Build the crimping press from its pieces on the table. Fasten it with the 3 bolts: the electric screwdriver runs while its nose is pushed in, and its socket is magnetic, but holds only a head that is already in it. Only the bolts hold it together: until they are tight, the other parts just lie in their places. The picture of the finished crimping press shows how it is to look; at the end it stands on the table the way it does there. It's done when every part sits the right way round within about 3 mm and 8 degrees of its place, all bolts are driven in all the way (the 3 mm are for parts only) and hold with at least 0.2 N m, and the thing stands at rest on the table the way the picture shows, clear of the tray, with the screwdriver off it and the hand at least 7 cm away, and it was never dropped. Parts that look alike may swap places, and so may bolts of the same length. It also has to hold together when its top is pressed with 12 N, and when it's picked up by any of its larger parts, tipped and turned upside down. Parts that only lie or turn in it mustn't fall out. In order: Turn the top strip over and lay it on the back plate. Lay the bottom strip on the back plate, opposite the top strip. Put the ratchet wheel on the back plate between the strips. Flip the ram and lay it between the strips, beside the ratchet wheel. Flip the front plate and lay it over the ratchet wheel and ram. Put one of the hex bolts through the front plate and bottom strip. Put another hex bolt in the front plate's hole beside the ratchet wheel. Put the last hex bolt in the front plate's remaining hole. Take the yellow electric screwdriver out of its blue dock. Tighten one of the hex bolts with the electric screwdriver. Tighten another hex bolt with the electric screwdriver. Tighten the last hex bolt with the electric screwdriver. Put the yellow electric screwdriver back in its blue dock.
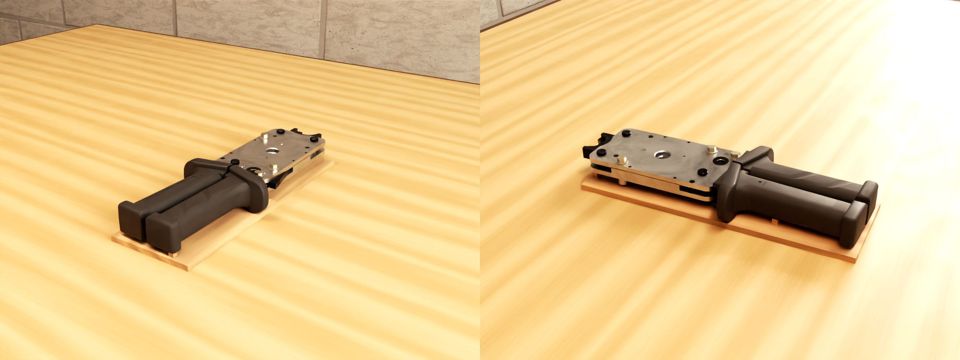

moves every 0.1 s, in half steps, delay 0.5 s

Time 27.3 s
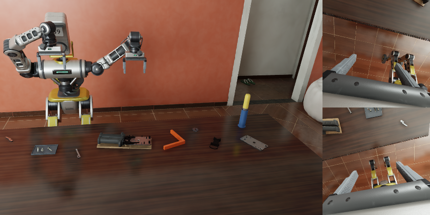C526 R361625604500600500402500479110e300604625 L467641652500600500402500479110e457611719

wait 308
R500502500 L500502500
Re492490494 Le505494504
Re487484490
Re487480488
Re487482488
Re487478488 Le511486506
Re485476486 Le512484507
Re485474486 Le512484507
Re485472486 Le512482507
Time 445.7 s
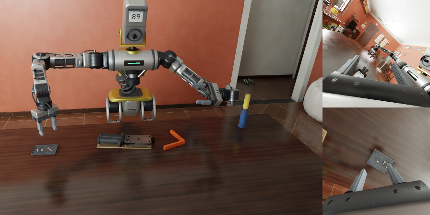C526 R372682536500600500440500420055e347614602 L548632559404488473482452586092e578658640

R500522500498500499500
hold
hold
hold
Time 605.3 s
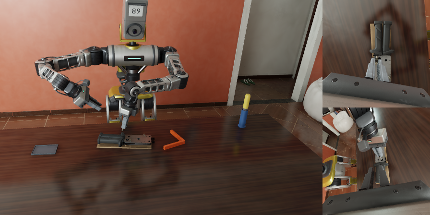C526 R435650546570566527516522404016e356618590 L462681552482598503522501598008e531627593

L502514501
hold
hold
hold
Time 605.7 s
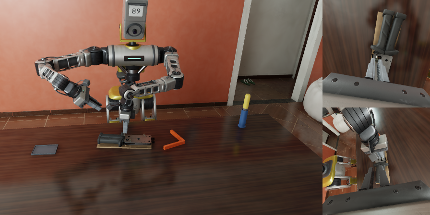C526 R435650546570566527516523404016e356618590 L464688552497600501502499600008e525628592

hold
hold
hold
hold
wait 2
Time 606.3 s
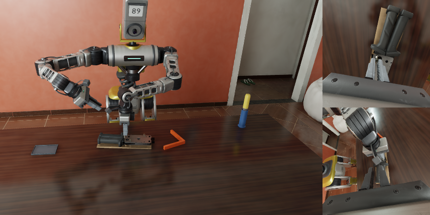C526 R435650546570566527516523404016e356618590 L464690552500600501498499600008e523629592

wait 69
L500502500
L502510501
L503518502
L503520502
L502518501
L500512500
hold
L500500500
hold
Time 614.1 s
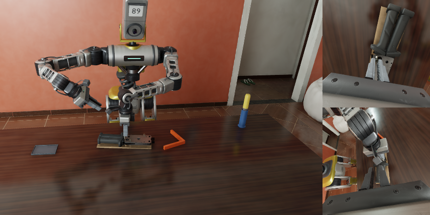C526 R435650546570566527516523404016e356618590 L464692552500600501498499600008e524630592

hold
hold
hold
hold
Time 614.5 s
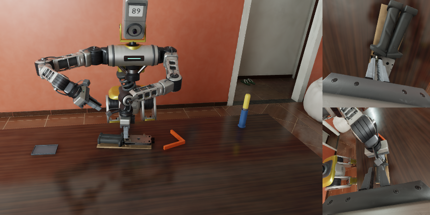C526 R435650546570566527516523404016e356618590 L464695552500600501498499600008e523631593

hold
L502500501
L502502501
L502506501
L500508500
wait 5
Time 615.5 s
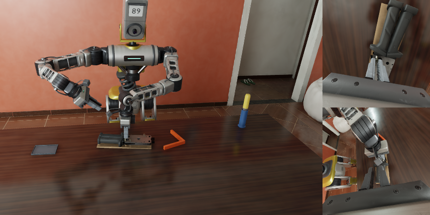C526 R435650546570566527516523404016e356618590 L465695553500600501498499600008e524631593

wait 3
L500504500
L501508498
L500510500
L500510500
L500510500
L500508500
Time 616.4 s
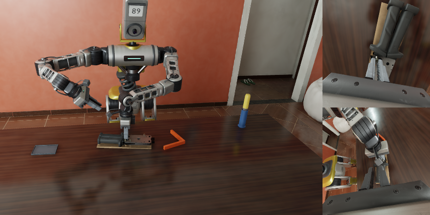C526 R435650546570566527516523404016e356618590 L465696553500600501498499600008e524632593

L502508501
L500508500
L500506500
L500504500498500499500
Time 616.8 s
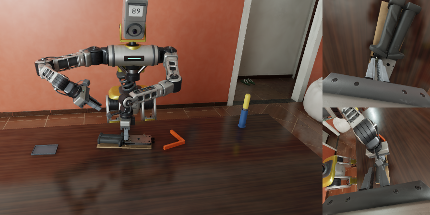C526 R435650546570566527516523404016e356618590 L465697553500600501498499600008e523633593

hold
hold
hold
hold
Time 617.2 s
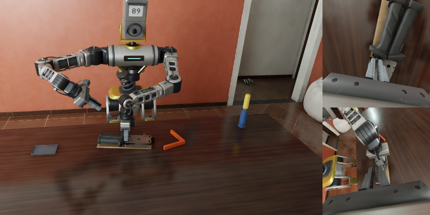C526 R435650546570566527516523404016e356618590 L465699553499600501498499600008e523634593

hold
hold
L501504498500500500514
L501504498500500500507
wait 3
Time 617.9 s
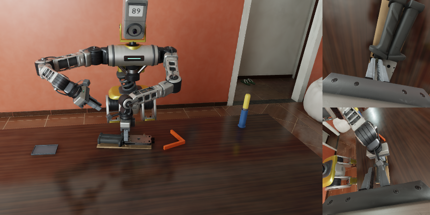C526 R435650546570566527516522404016e356618590 L465699553500600500498500600008e523633593

hold
hold
hold
hold
